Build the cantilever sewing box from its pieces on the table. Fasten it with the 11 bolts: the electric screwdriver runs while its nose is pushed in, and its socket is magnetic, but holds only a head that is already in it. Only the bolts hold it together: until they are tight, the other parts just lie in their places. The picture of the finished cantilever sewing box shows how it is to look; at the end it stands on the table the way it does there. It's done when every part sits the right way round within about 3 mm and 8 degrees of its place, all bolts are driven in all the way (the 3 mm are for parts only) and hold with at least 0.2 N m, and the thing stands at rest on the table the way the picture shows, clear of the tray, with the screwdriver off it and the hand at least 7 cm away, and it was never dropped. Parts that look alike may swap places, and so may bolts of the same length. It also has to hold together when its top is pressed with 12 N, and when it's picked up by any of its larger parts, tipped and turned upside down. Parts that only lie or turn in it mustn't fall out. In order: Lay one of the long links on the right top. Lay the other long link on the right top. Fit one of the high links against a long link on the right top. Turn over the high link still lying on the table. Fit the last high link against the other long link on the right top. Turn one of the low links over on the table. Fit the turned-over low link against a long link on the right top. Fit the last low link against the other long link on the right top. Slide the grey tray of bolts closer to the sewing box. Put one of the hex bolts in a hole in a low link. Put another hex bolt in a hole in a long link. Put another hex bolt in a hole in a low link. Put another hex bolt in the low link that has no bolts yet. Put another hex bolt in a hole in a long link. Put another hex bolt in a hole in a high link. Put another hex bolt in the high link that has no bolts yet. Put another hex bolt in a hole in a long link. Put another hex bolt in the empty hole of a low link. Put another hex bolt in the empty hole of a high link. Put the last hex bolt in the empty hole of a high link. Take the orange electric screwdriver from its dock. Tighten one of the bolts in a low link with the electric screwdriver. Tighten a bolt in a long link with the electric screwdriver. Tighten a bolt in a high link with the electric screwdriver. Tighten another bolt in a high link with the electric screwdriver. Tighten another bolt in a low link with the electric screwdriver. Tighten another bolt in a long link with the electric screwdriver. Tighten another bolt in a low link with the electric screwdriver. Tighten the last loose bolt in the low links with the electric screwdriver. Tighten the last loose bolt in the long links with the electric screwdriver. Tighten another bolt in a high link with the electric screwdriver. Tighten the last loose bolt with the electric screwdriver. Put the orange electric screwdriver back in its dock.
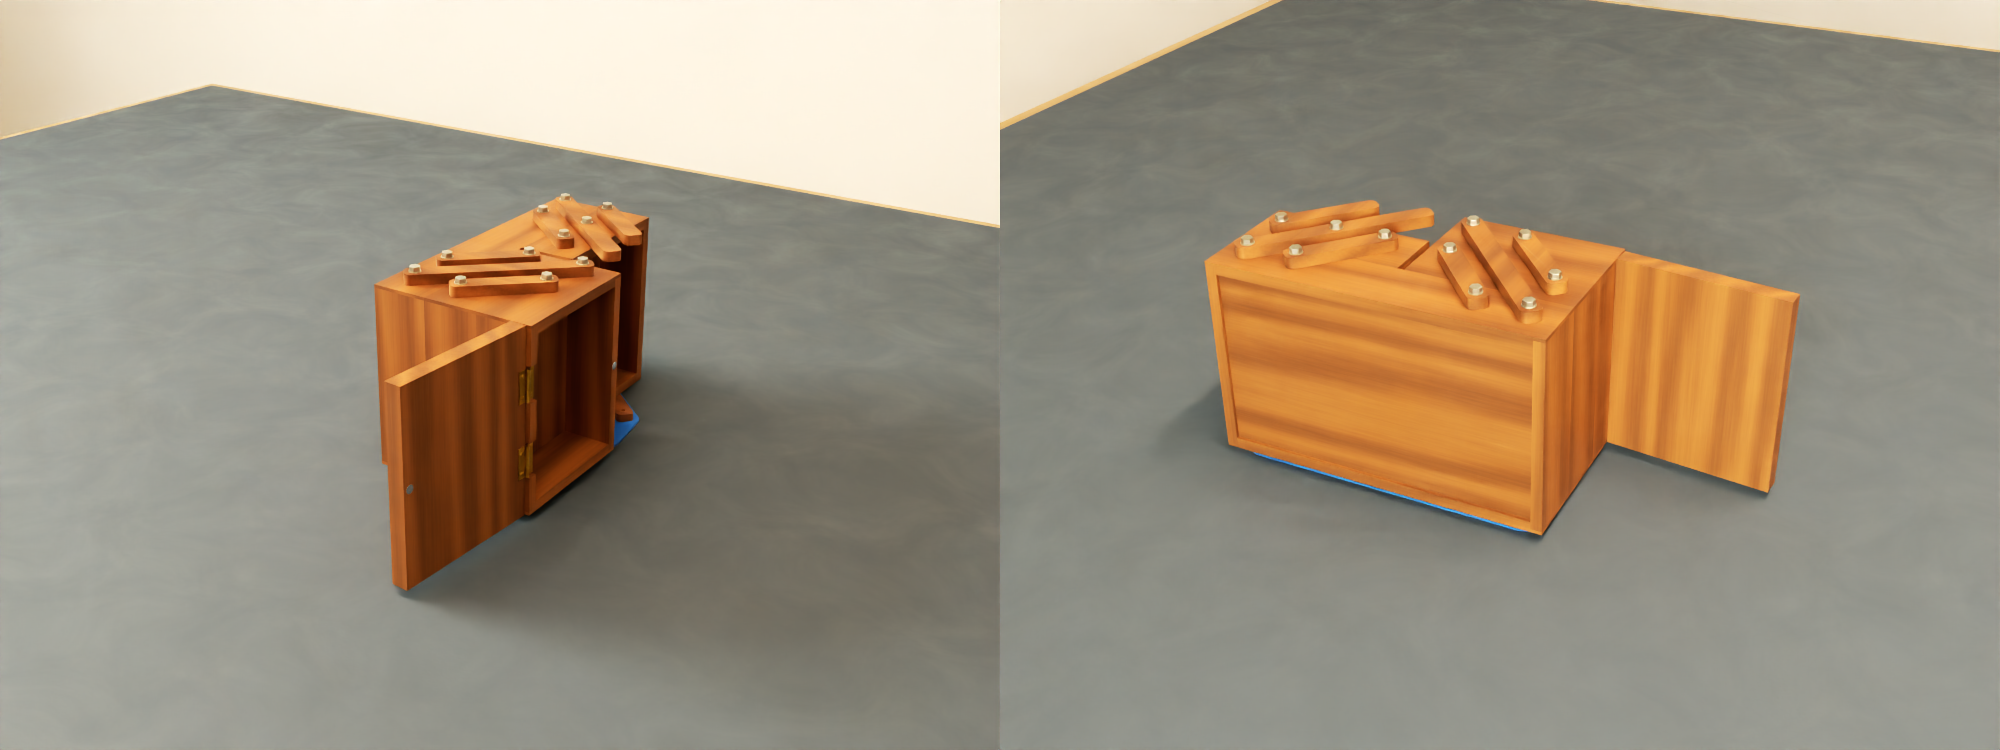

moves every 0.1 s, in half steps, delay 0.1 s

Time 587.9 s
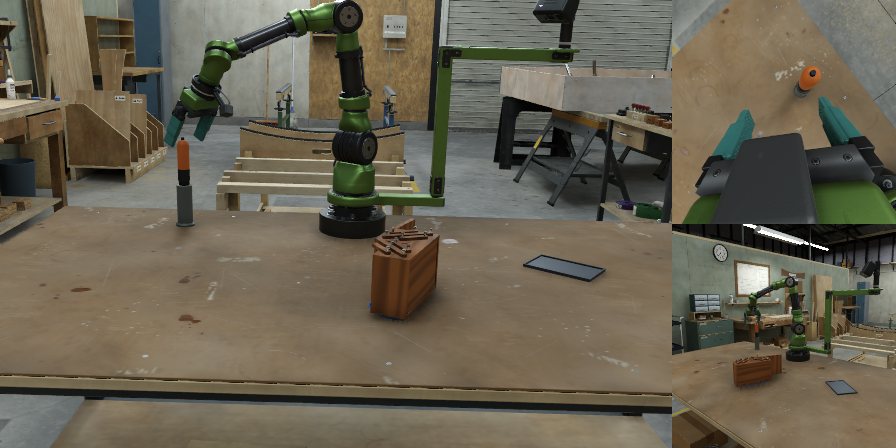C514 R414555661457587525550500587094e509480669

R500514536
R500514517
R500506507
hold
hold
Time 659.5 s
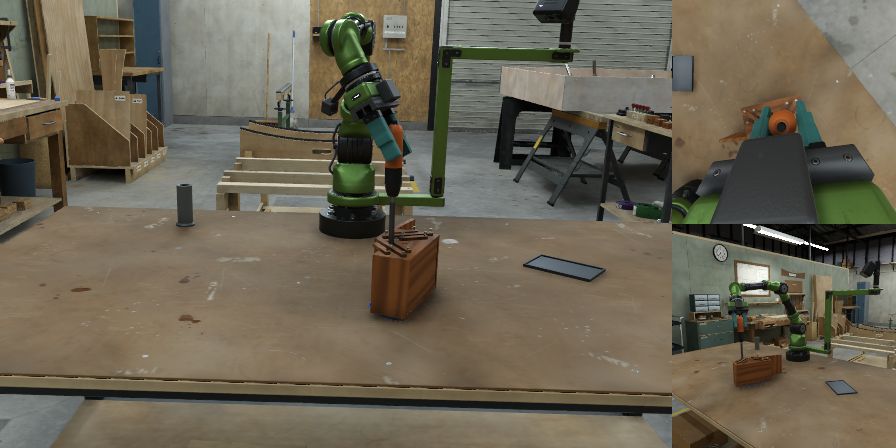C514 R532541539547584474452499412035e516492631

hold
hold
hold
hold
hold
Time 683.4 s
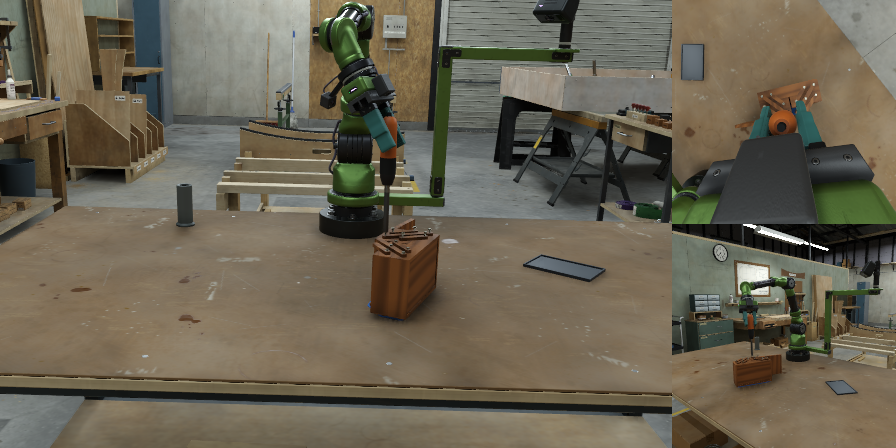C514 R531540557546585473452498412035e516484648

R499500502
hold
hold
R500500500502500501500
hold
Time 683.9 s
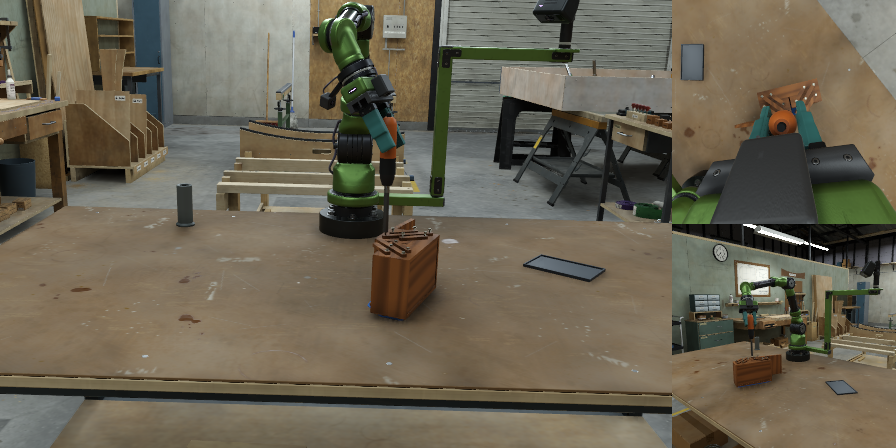C514 R531540557546584473452498412035e516484649

hold
hold
hold
hold
R497502501
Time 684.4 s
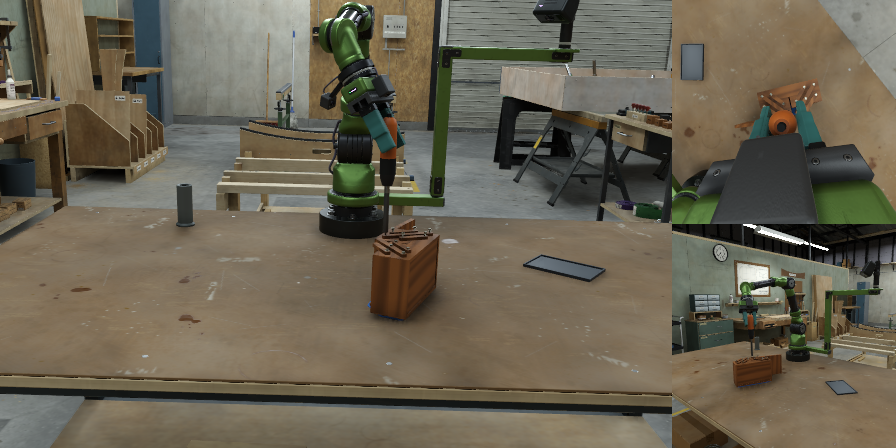C514 R531540557546585473452498412035e516484648

R497504501
R497504501502500501500
R499506502
R499508502
R499510502
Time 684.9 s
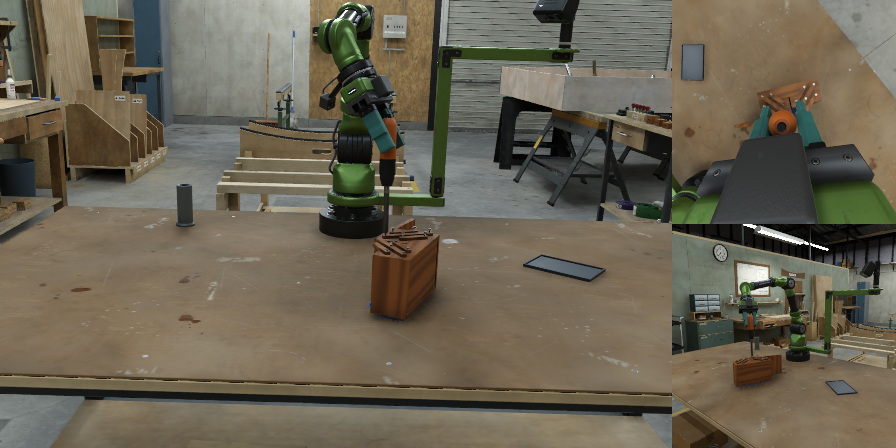C514 R531541557546584473452498412035e516484648

hold
R500512500
hold
R499512502
hold
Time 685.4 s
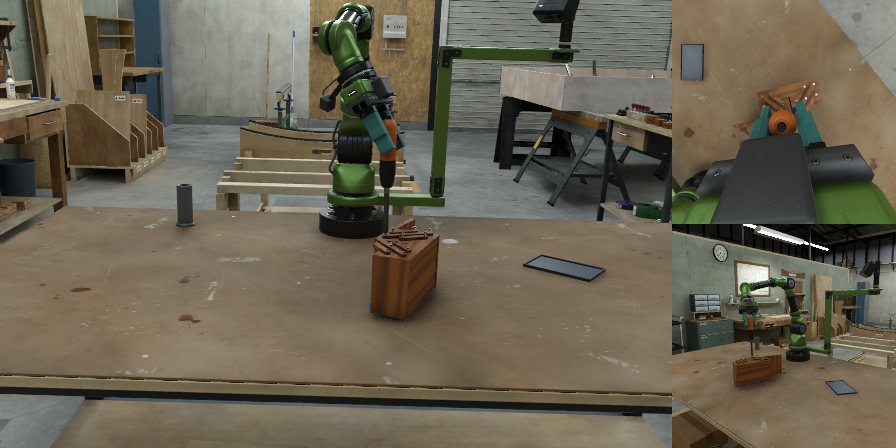C514 R531541557546584473452498412035e516484648

hold
hold
hold
hold
hold
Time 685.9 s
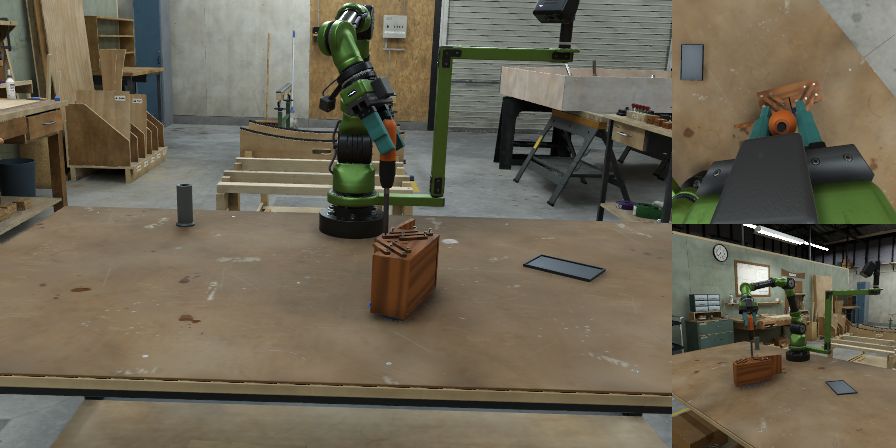C514 R531541557547584473452498412035e516484648

hold
hold
hold
hold
hold
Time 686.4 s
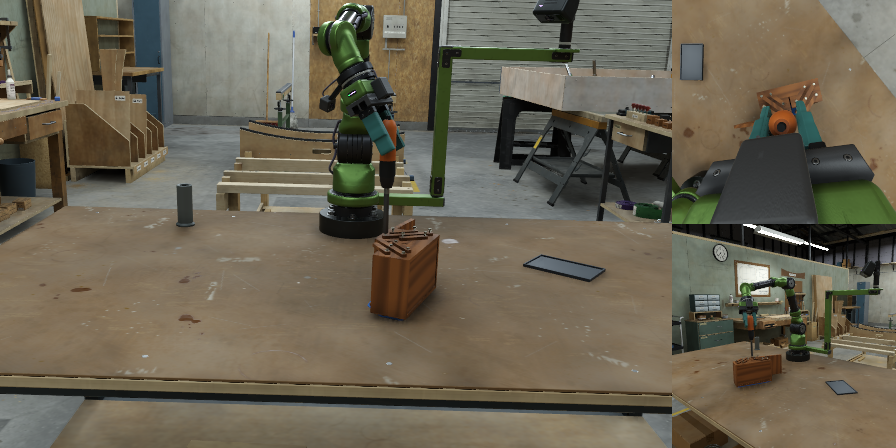C514 R531541557547584473452498412035e516484648

hold
hold
hold
hold
hold
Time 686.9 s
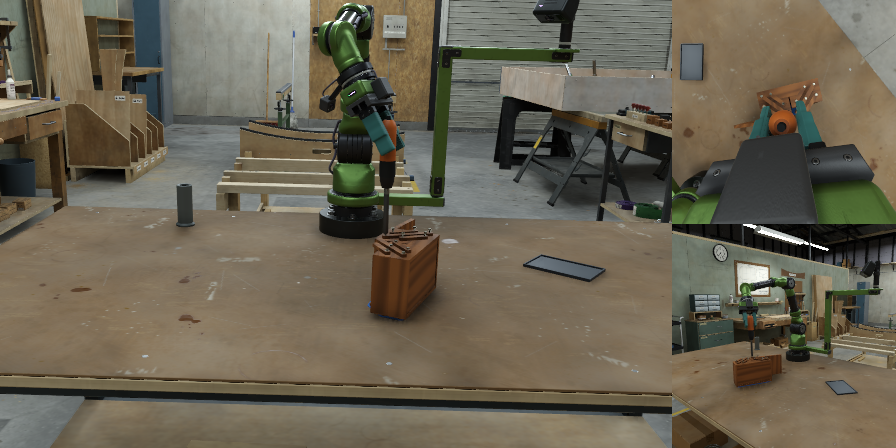C514 R531541557547584473452498412035e516484648

hold
R498510499
R497512501
R499512502
R500512500
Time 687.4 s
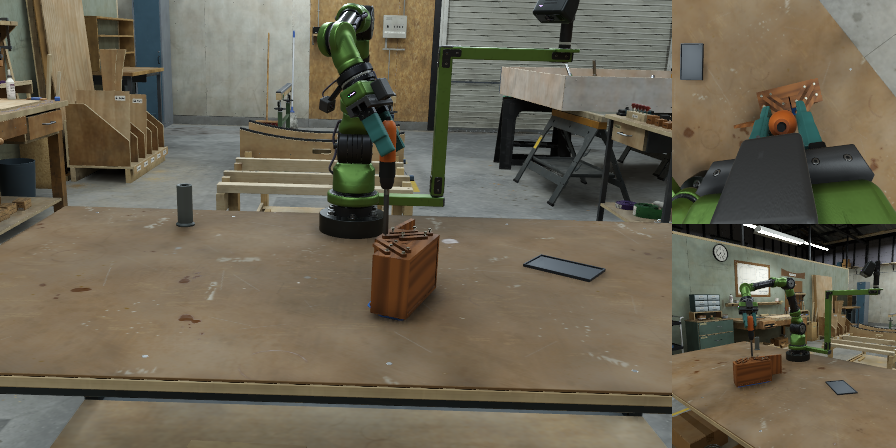C514 R531542557547584473452498412035e516484648

R500512500
R500512500
hold
R500512500
R499514502
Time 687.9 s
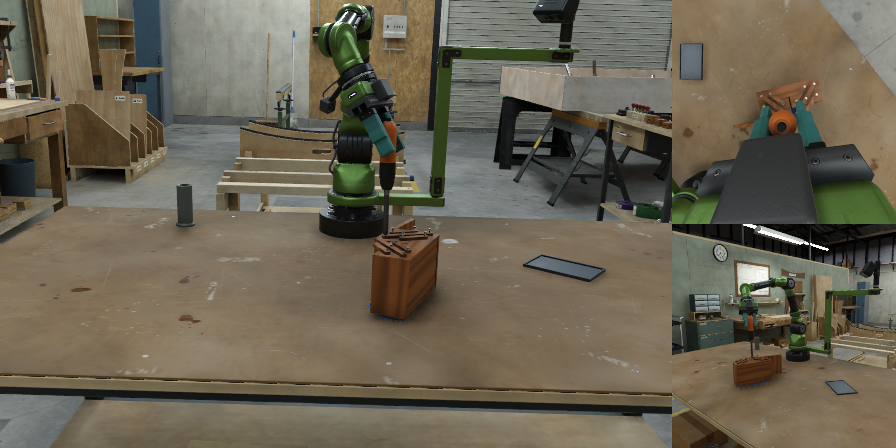C514 R531542557546584473452498412035e516484648

hold
hold
R500514500
hold
hold
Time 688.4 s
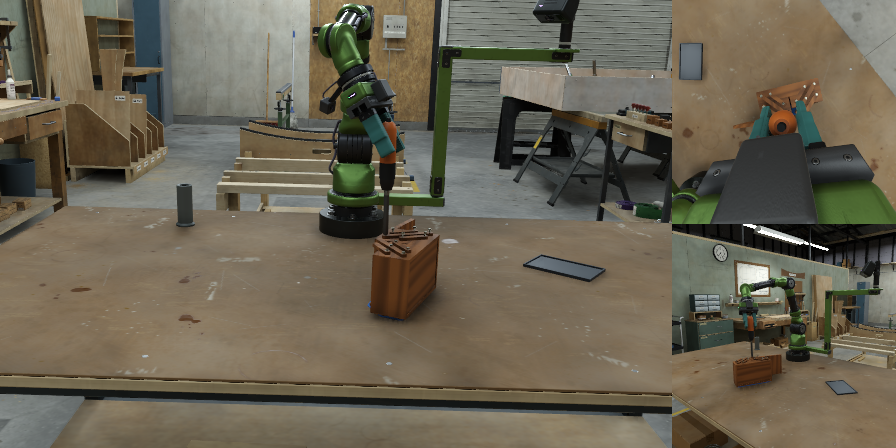C514 R531542557546584473452498412035e516484648

hold
hold
hold
hold
hold
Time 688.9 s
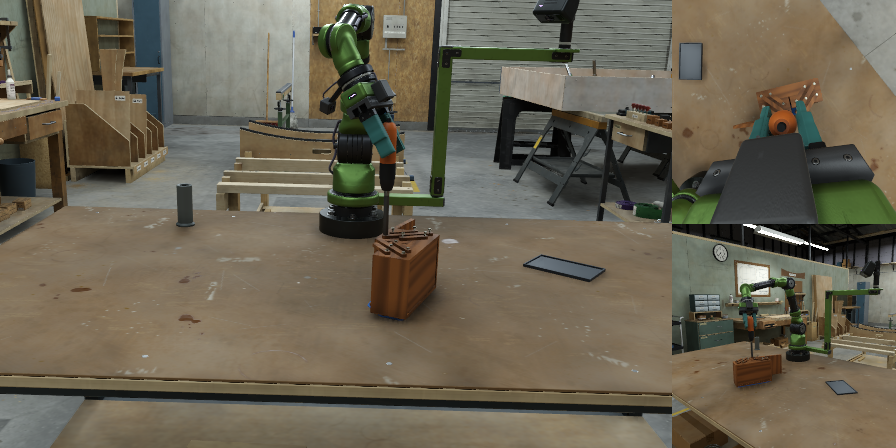C514 R531543557546584473452498412035e516484648

hold
hold
hold
hold
hold
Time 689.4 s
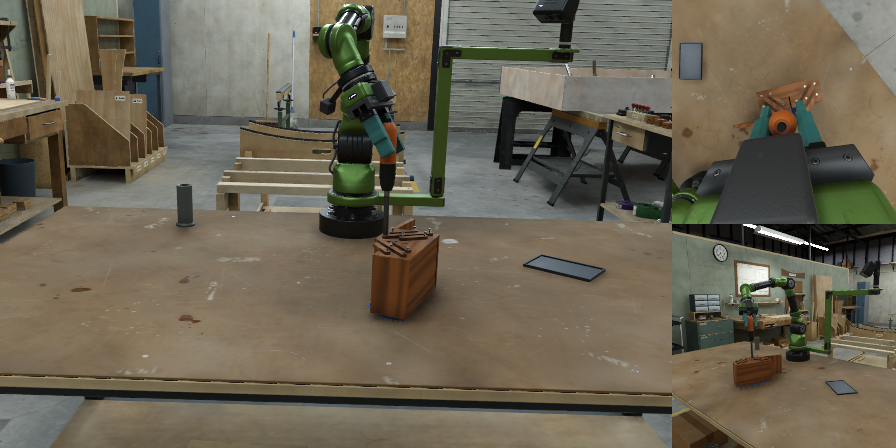C514 R531543557546584473453498412035e516484648

hold
hold
hold
hold
hold
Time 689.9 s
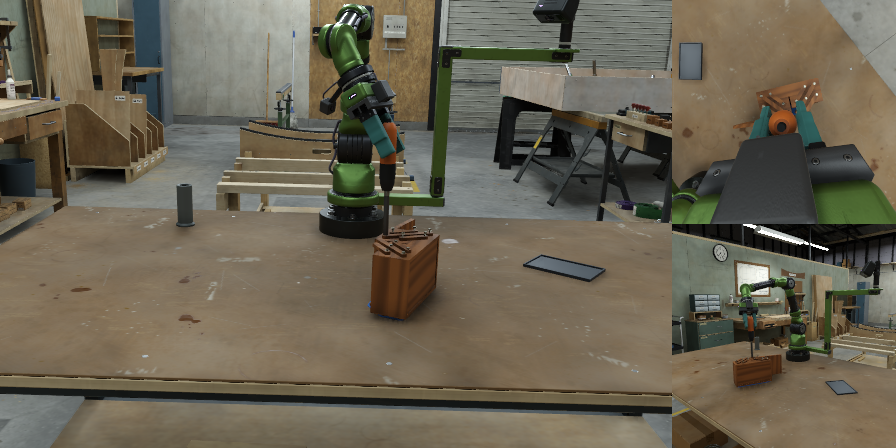C514 R531543557546584473452498412035e516484648

hold
hold
hold
hold
R500504500
R500496500
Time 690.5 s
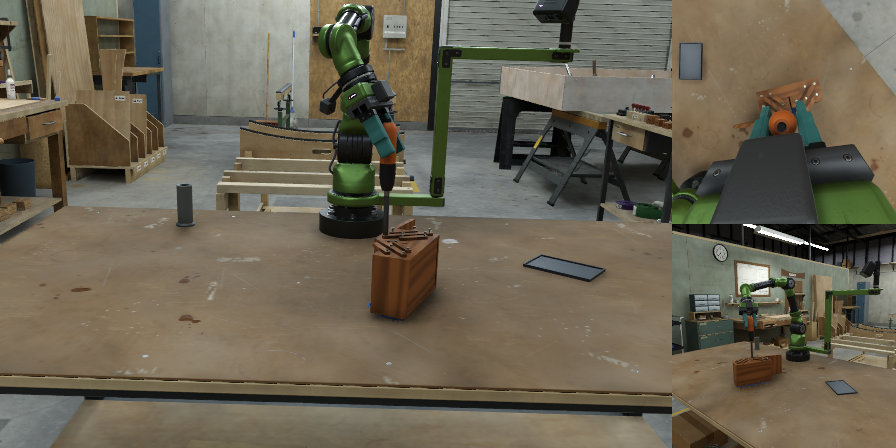C514 R531543557546584473452498412035e516484648

R501492498
R500492500
R500486500
R499478502
R503474499
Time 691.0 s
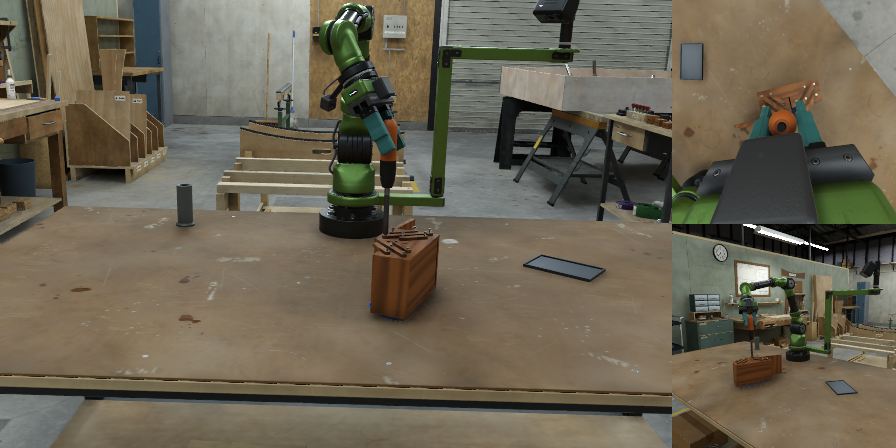C514 R531541556546585474452499412035e516484648

R509470497
R523476491
R536488486
R539496485
R532498488498500499500
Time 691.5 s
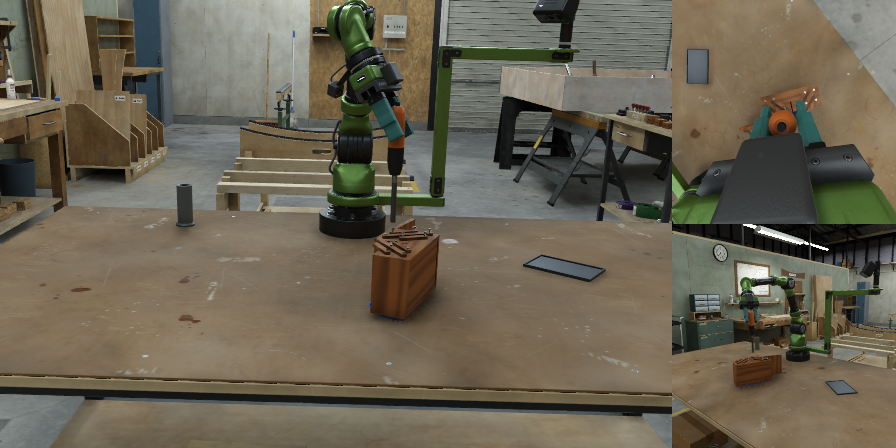C514 R537535554546585474452499412035e517485646

R522500493
R509504497
hold
hold
hold
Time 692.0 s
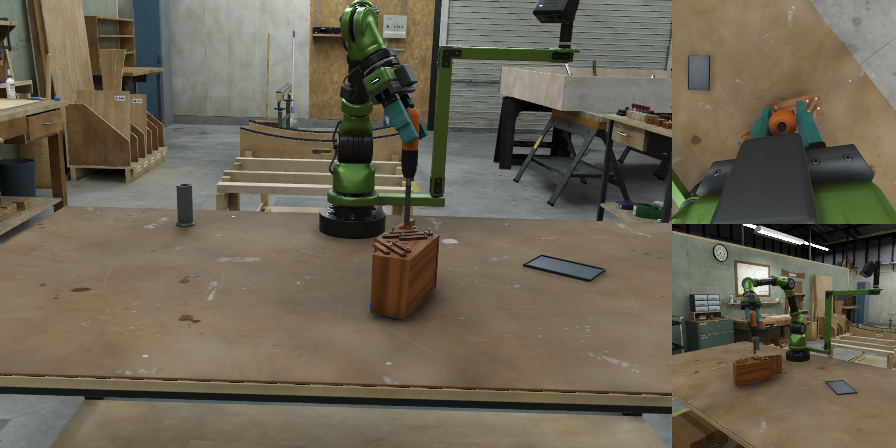C514 R541536553546585473452498412035e518485646

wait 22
R499500502
R494504506
R489510509
R491512506
R498510503
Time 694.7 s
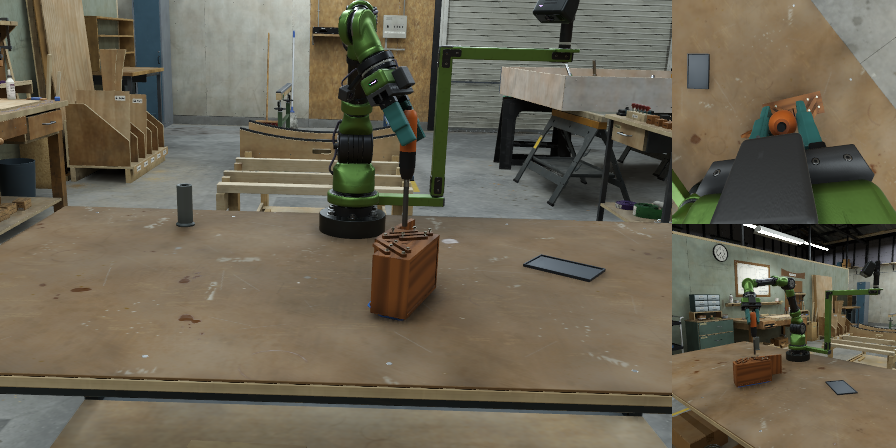C514 R539537554546585473452498412035e517484647

R500508500
R500506500
R500506500
hold
R500502500
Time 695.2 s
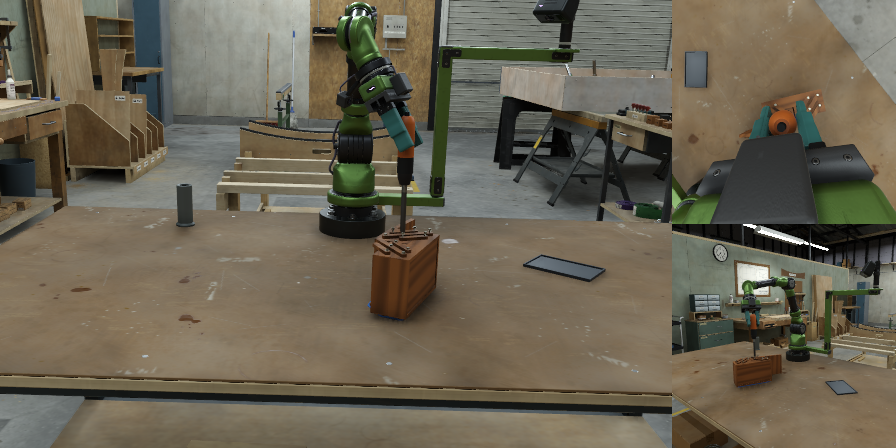C514 R539540554546585473452498412035e517484647

hold
R498502499
R499500497
R499500497
hold
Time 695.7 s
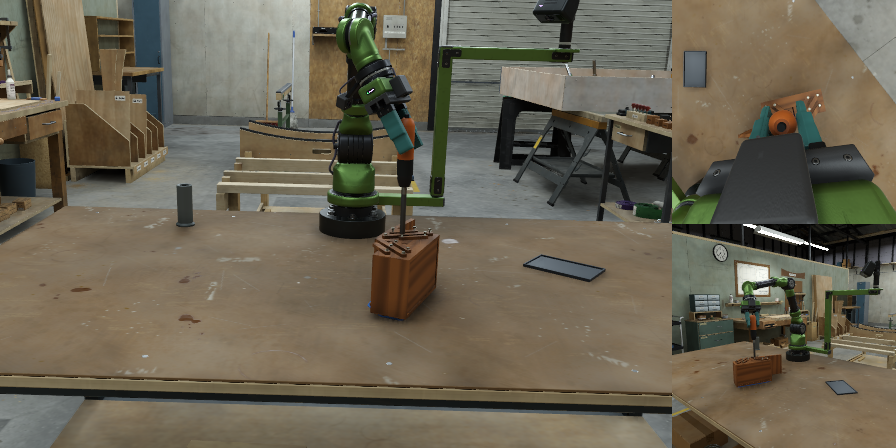C514 R539540554546585473452498412035e517485646

hold
hold
hold
hold
hold
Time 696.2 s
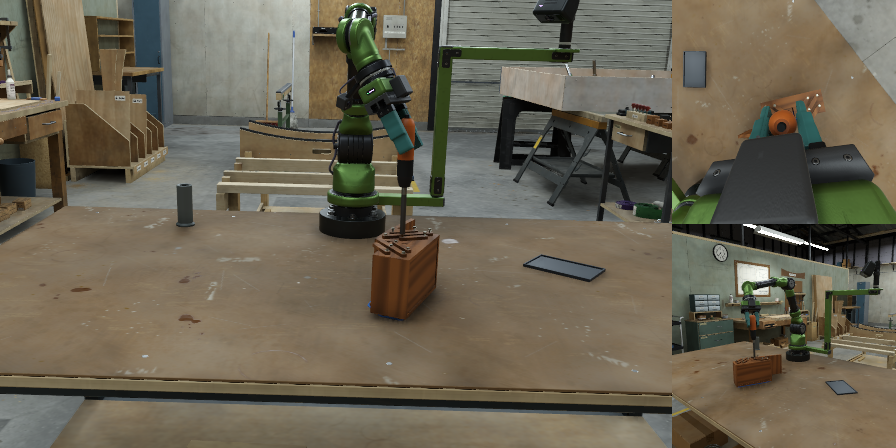C514 R539540554546585473452498412035e517485646

hold
hold
hold
R500502500
R500504500
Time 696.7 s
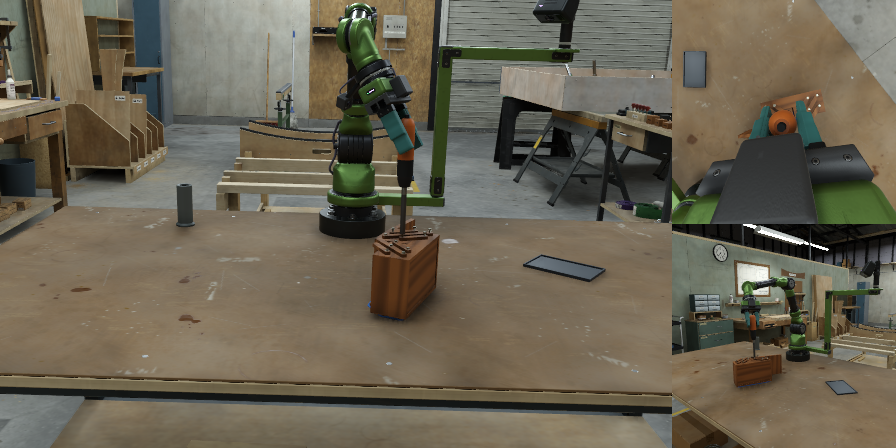C514 R539540554546585473452498412035e517485646

R498504499
R497506501
R497508501
R500510500
R500510500
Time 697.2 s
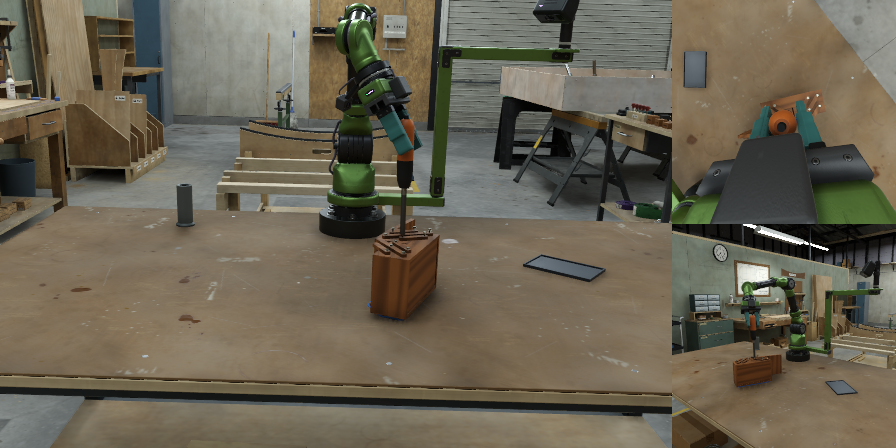C514 R539541554547584473452498412035e517485646

R500510500
R498510499
R498512499
hold
hold
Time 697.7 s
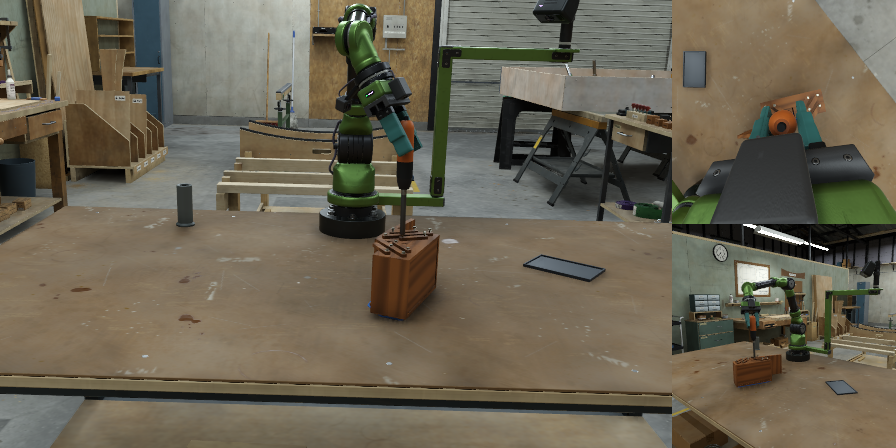C514 R539541554547584473452499412035e517485646

R500510500
hold
hold
hold
hold
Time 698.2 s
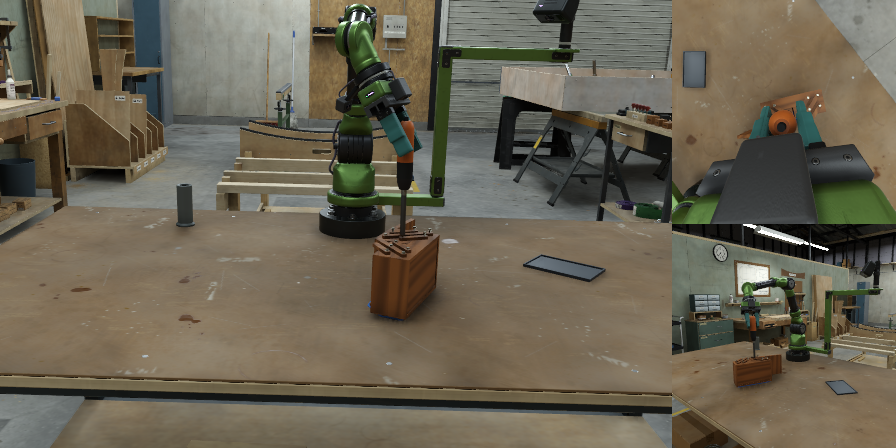C514 R539541554546584473452498412035e517485646

hold
hold
hold
hold
hold
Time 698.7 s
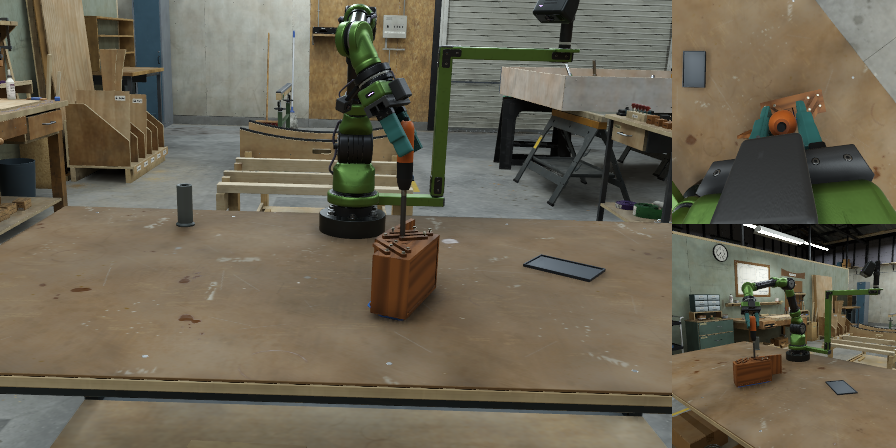C514 R539541554546584473452498412035e517485646

hold
hold
hold
hold
hold
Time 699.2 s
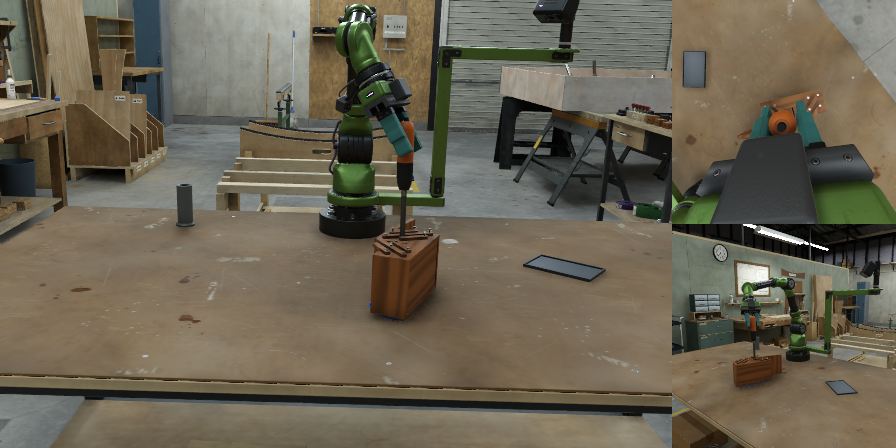C514 R539542554546584473452498412035e517485646

hold
R498510499
hold
R500512500
R500512500
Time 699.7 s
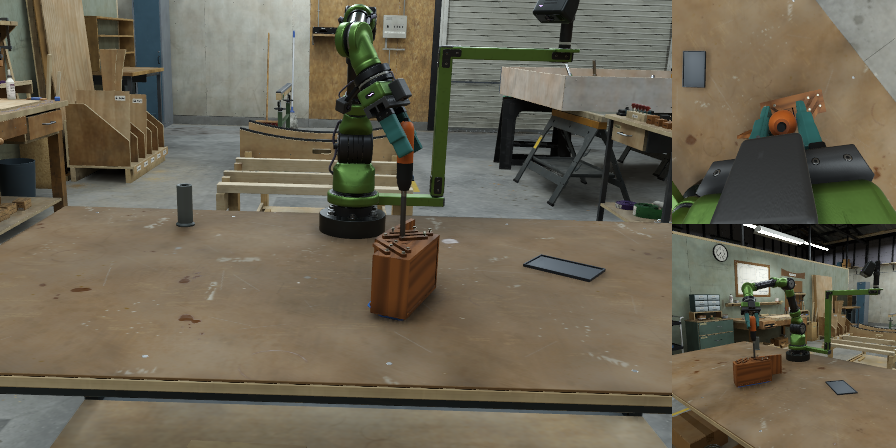C514 R539542554547584473452498412035e517485646

R500512500
hold
R500512500
R500514500
hold
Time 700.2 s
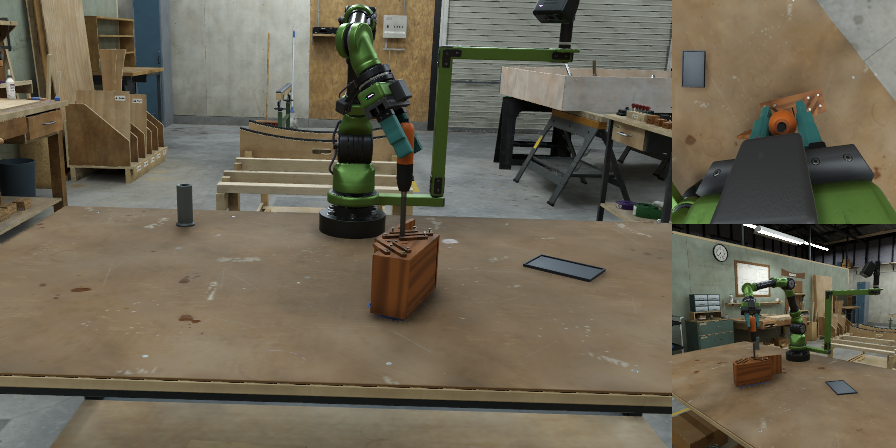C514 R539542554546584473452498412035e517485646

R500514500
hold
R499514502
hold
hold
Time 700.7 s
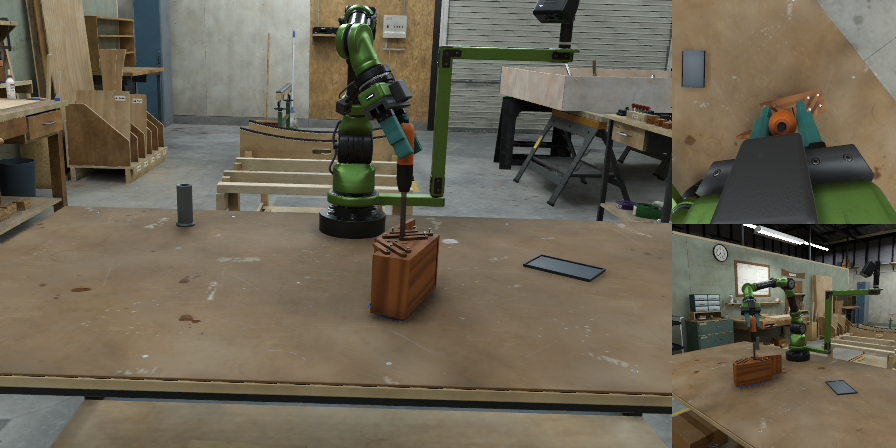C514 R539542554546584473452498412035e517485646

hold
R498514499
hold
hold
hold
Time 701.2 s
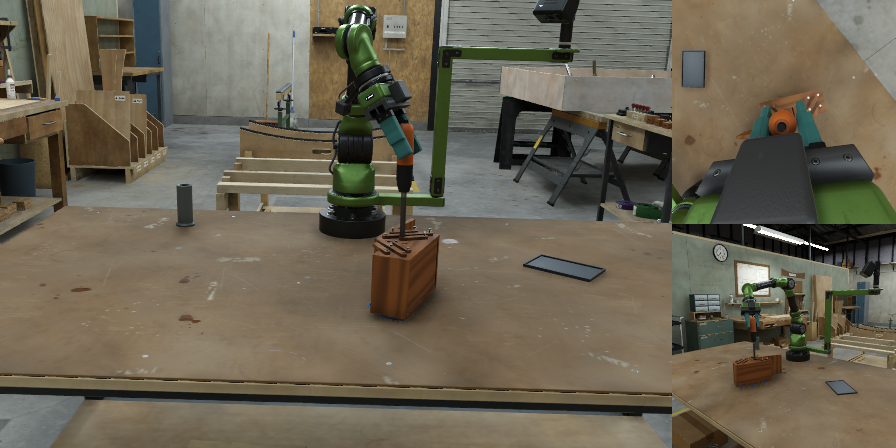C514 R539543554547584473452498412035e517485646

hold
hold
hold
hold
hold
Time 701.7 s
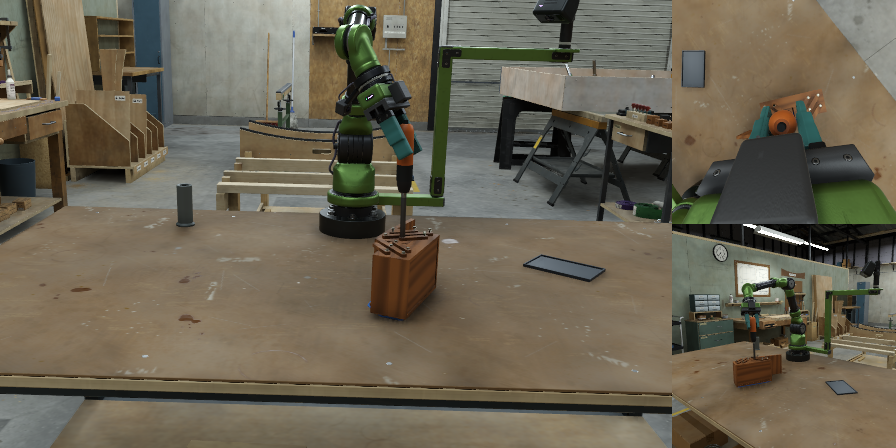C514 R539543554547584473453498412035e517485646

hold
hold
hold
hold
hold
